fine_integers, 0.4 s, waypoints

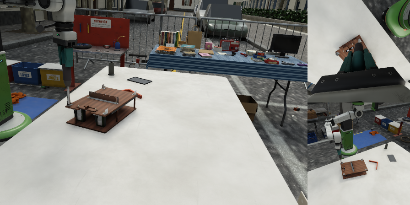R 599 -389 1025, 0 0 -100, -82 58 0, 32. Base. Camera 1051 -1332 1266, -9 93 -36, 99 13 7
59880,-38940,102526,-14405,27912,-34,3240,0,0,0

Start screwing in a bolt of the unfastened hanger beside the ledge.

59886,-39013,102361,-18172,25606,0,0,3,46,3
